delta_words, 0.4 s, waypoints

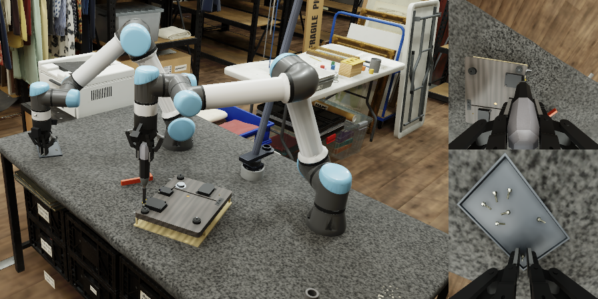R -695 1002 1883, -1 100 0, 96 1 -27, 11. L -200 763 1457, 0 100 -1, -97 0 24, 32. Camera 1032, 4 44 90, 100 -9 0

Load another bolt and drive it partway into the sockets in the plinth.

R down 2 tipaway 0 open 1 L right 1 down 1 near 1 tipaway 0 close 10
